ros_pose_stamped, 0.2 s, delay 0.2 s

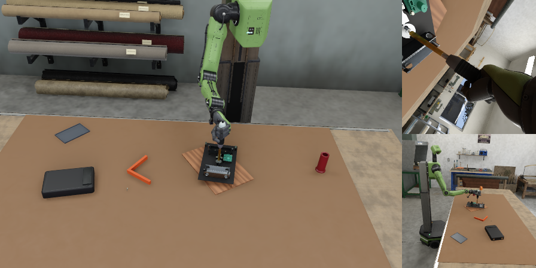R 697 -318 980, 74 -67 -6, 67 74 -4, 0, tips 35 64 103, 20 38 67, 5 37 66, -10 36 60. Base. Camera 1926 -633 1953, -78 17 -60, 17 98 4
pose: {position: {x: 0.6972, y: -0.3178, z: 0.9803}, orientation: {x: 0.247, y: 0.685, z: -0.261, w: 0.634}}
gripper: {position: 0.0000}
thumb: {thumb_x: 0.0346, thumb_y: 0.0639, thumb_z: 0.1026}
index: {index_x: 0.0201, index_y: 0.0382, index_z: 0.0667}
middle: {middle_x: 0.0054, middle_y: 0.0372, middle_z: 0.0663}
ring: {ring_x: -0.0097, ring_y: 0.0357, ring_z: 0.0596}
base: {forward: 0.0000, left: 0.0000, turn_left: 0.000}

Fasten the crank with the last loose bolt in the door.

pose: {position: {x: 0.6980, y: -0.3187, z: 0.9775}, orientation: {x: 0.249, y: 0.687, z: -0.260, w: 0.632}}
thumb: {thumb_x: 0.0341, thumb_y: 0.0647, thumb_z: 0.1024}
index: {index_x: 0.0208, index_y: 0.0443, index_z: 0.0577}
middle: {middle_x: 0.0055, middle_y: 0.0473, middle_z: 0.0594}
ring: {ring_x: -0.0104, ring_y: 0.0433, ring_z: 0.0534}
